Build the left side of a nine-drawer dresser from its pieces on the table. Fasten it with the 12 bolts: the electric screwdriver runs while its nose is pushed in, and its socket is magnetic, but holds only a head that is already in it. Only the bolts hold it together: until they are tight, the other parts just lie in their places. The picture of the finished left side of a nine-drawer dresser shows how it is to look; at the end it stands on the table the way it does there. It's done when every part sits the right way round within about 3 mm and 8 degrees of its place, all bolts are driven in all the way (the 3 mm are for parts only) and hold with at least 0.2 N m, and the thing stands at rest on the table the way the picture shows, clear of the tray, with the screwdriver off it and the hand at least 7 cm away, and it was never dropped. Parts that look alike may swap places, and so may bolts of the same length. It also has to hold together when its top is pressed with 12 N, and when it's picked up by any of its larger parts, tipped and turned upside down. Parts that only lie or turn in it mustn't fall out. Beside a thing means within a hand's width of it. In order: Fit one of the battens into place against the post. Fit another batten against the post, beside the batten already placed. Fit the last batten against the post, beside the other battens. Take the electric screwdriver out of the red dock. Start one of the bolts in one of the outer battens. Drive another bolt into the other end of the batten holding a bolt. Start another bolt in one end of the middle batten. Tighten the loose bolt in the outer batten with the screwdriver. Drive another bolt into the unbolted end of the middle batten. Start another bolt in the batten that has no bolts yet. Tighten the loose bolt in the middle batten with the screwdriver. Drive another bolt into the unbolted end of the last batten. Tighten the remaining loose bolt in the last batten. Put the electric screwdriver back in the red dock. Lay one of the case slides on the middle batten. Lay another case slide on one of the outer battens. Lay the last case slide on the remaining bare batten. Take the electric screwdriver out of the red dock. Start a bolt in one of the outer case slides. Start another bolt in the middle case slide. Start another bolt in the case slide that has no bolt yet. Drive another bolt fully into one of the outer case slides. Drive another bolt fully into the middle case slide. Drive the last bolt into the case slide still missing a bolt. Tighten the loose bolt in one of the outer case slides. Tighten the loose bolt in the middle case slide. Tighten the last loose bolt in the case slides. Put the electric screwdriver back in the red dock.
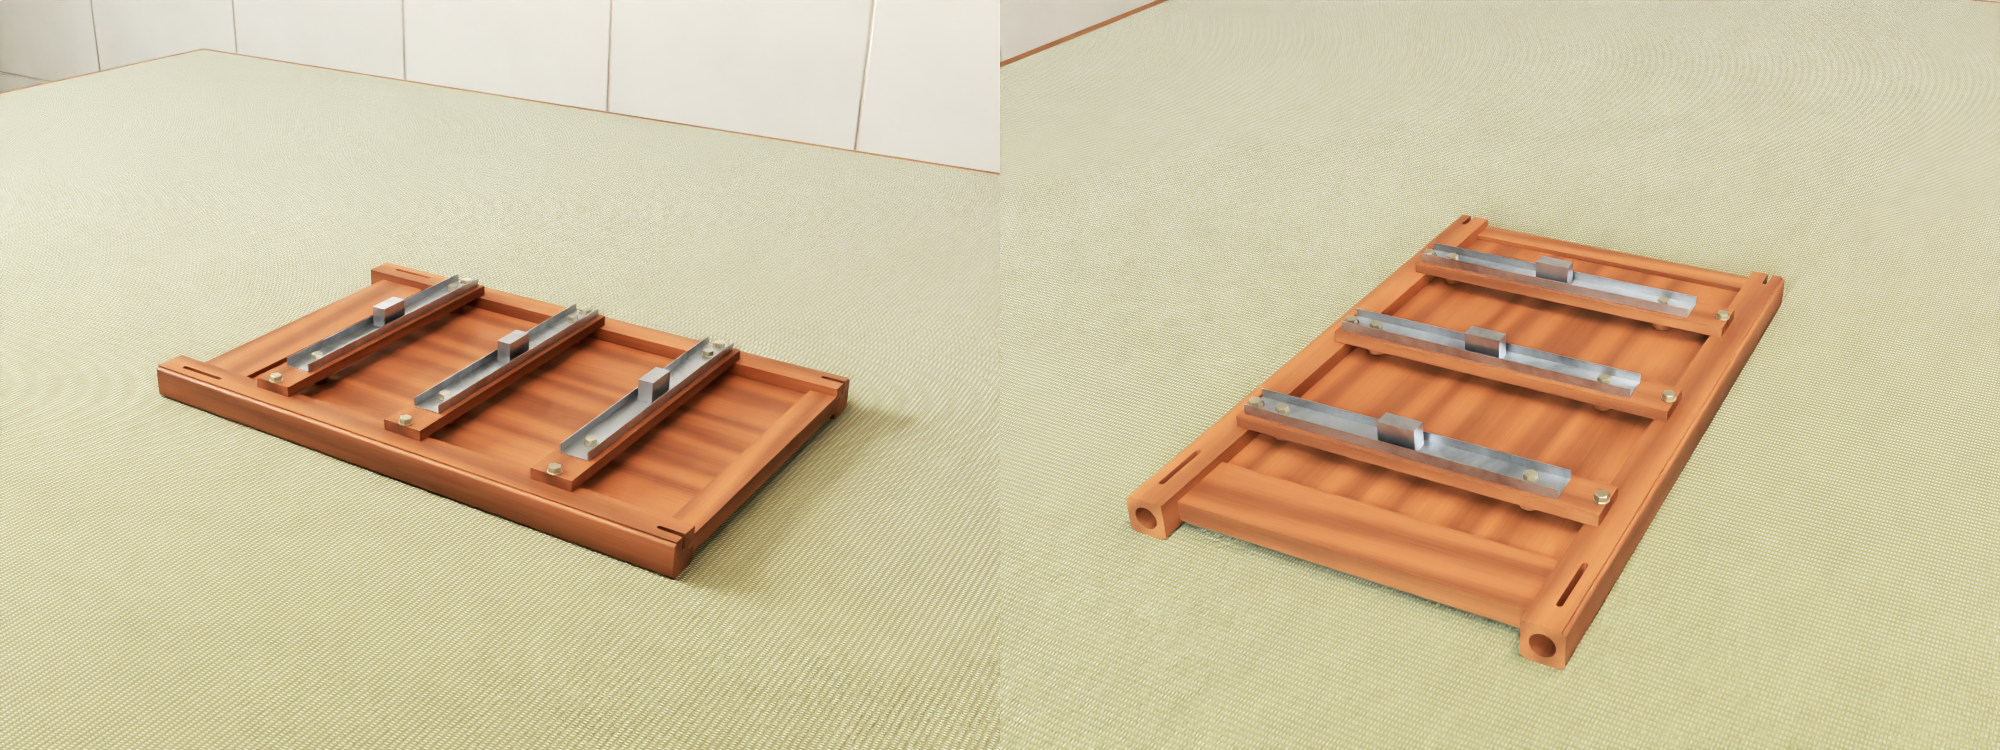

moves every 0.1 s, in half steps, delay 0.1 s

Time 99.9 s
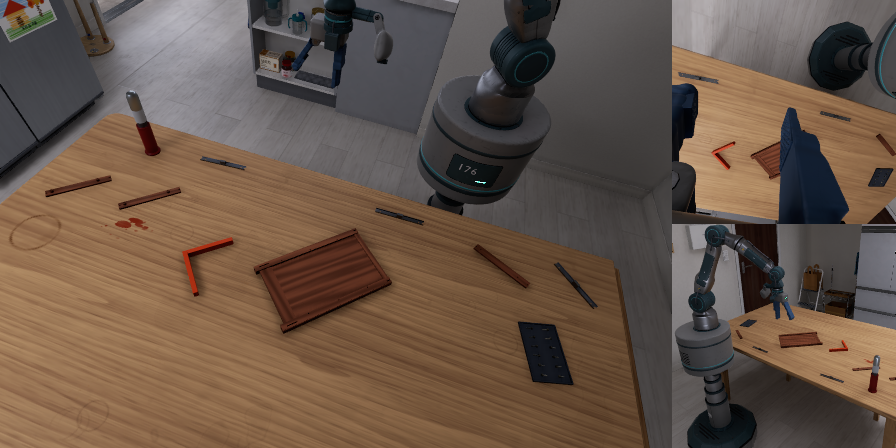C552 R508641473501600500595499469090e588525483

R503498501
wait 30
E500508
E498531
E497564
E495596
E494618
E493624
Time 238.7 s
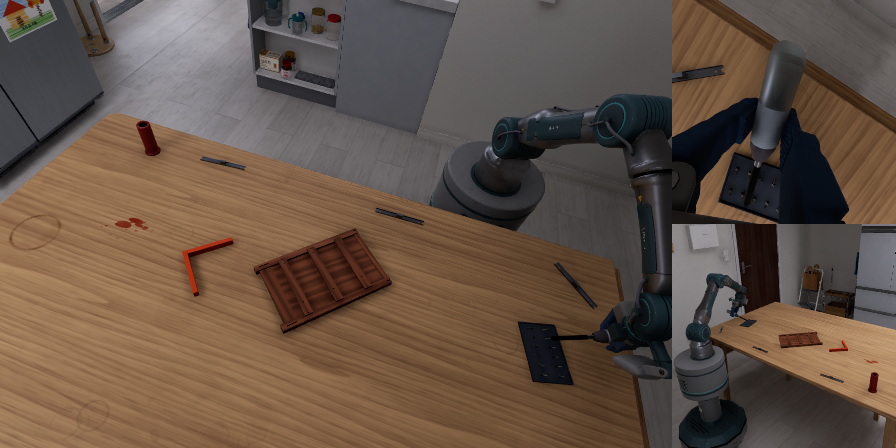C552 R682710334532593516501517401029e659608410

R491520556532490500500
R493520534518494500500
R495516513508498499500
R495508505
hold
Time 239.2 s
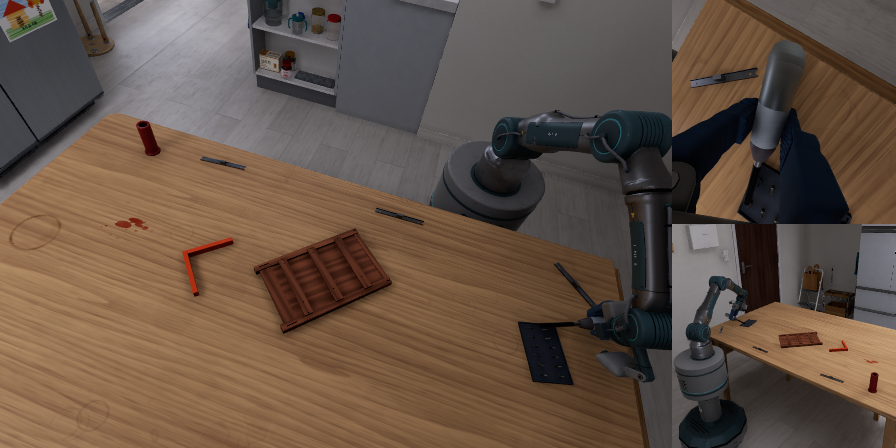C552 R681715344531588536506536407029e658613405

R498496502
hold
hold
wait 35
R494498499
R488502499
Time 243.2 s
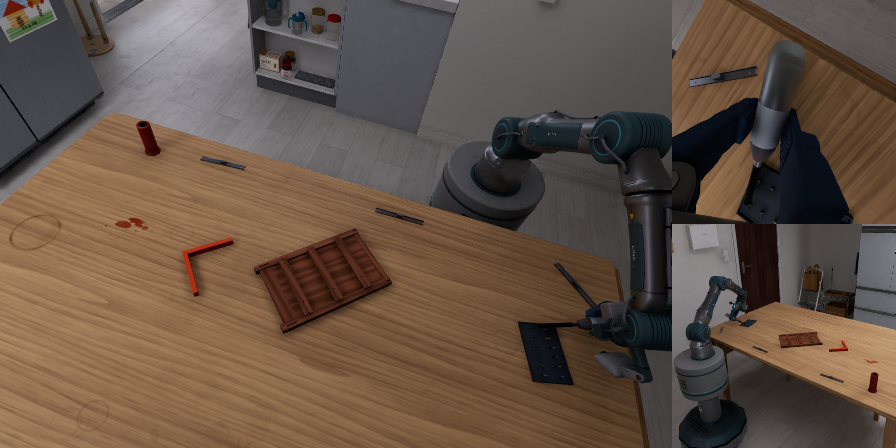C552 R681716344531588536506536407029e658614405

R488506499
R492506499
R494504501
hold
R496498503
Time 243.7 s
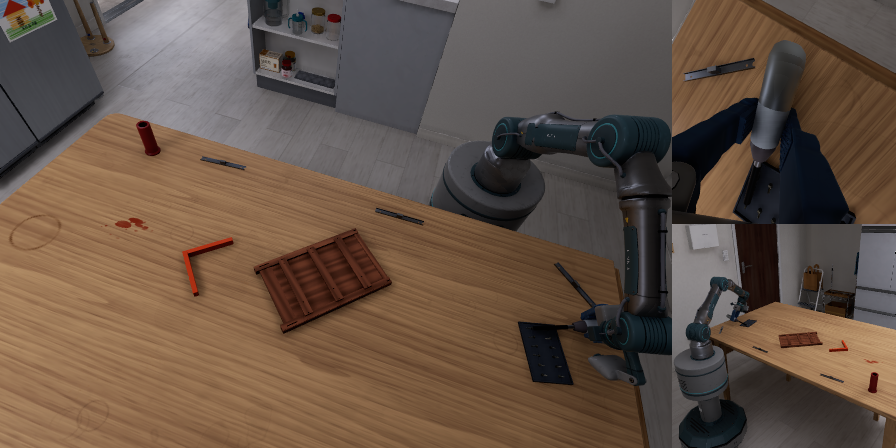C552 R678718343531588536506536407029e657615404

R494498503
R494498503
R494498503
R490498503
R485498504
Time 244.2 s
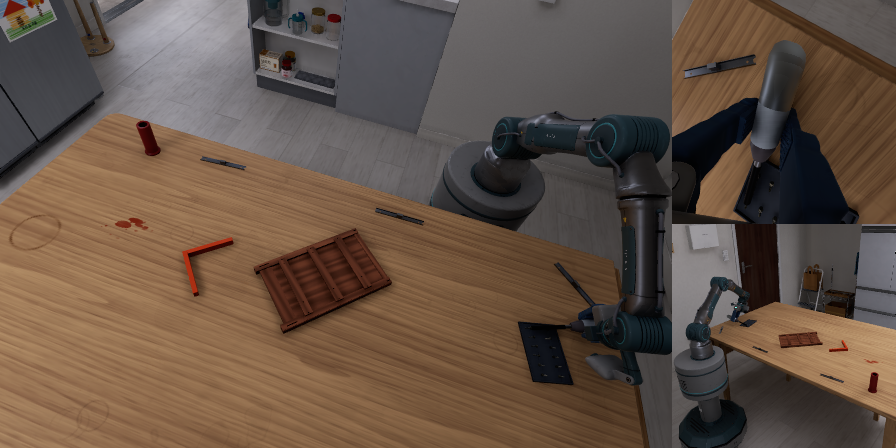C552 R677718343531588536506536407029e657615404

R487498504
R490498503
R494496501
R496496501
hold
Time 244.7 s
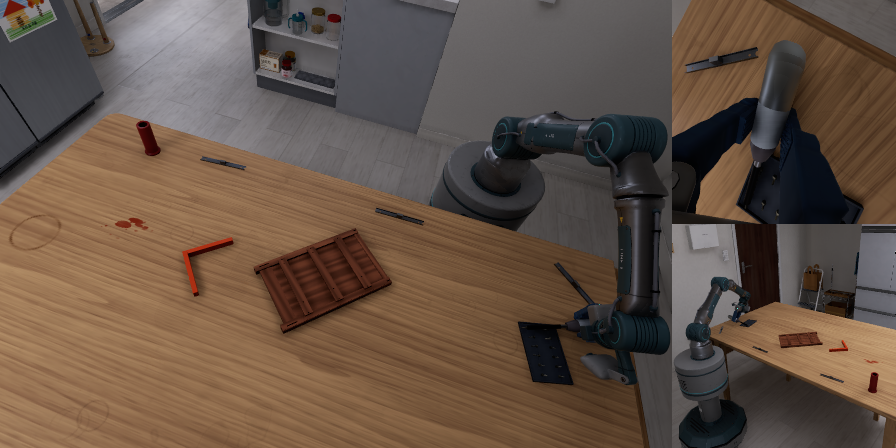C552 R675719344531588536506536407029e655615404

R496498503
hold
R494496503
hold
hold
hold
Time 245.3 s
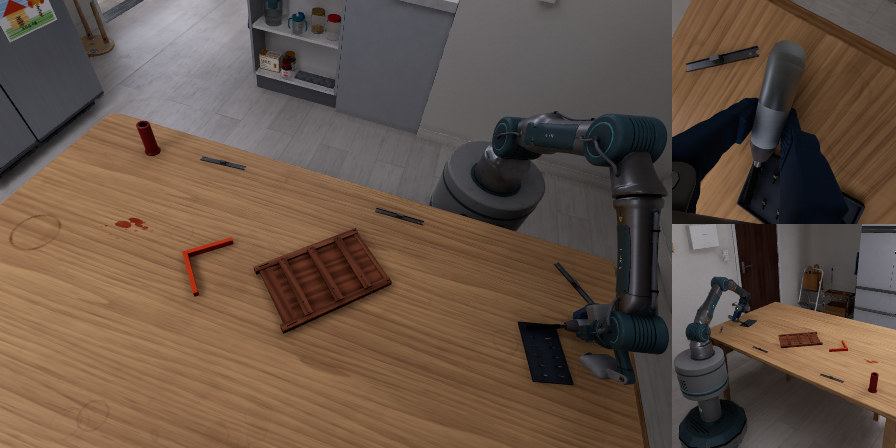C552 R674718344531588536506536407029e655615404

hold
hold
hold
hold
hold
R498498502
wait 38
R500494502
R500490502
R502480502
R504462502
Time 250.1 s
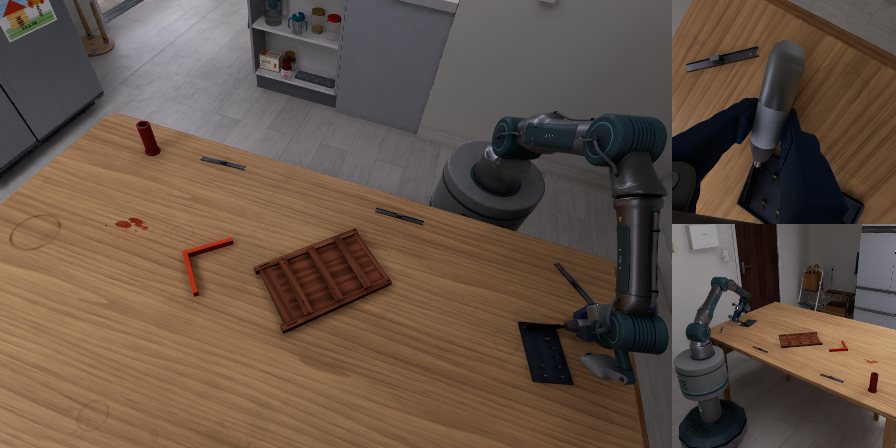C552 R674718344531588536506536407029e655615404

R498444504500504498500
R477436507501510492500
R451438509502514484500
R425448510502520478500
R409458509501526476500
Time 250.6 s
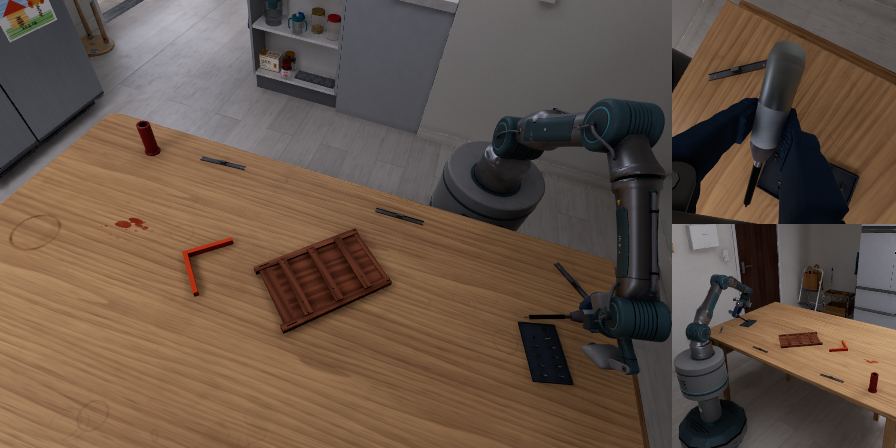C552 R670705344539586534502536407029e651610409

R404466511500528476500
R404468512499526476500
R403470511496526478500
R399472515495526479500
R398470518492526479500
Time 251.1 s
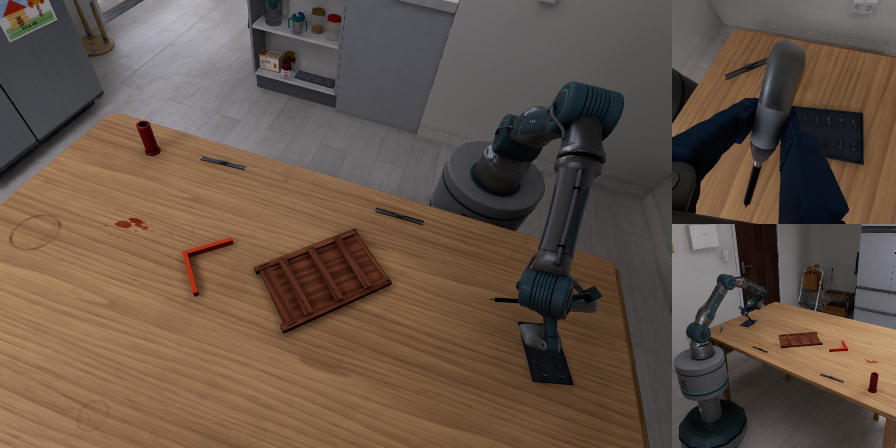C552 R644696347564574520487536408029e632607415

R398470519491526480500
R399470524490526480500
R399474527491526480500
R397474529489526483500
R399476530488526484500
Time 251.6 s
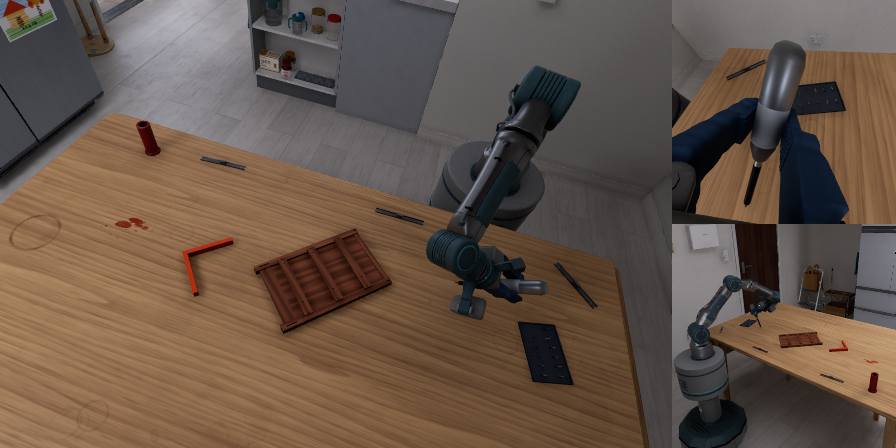C552 R616689352579561496471532410029e614607424

R402476534487526484500
R402478535485526486500
R401480534484526487500
R400482535483526487500
R402478537483528488500
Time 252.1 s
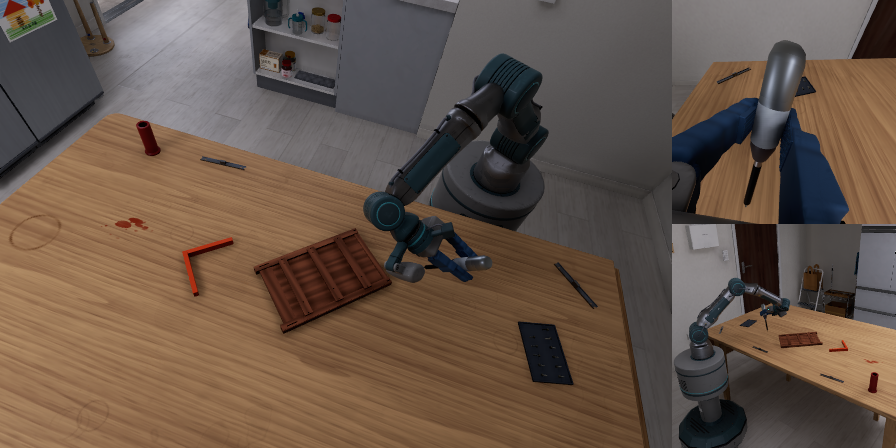C552 R588684361583546468453525415029e599609436

R401476541482528489500
R400478543480528491500
R402482545480528492500
R405482547481528494500
R406484552481530495500
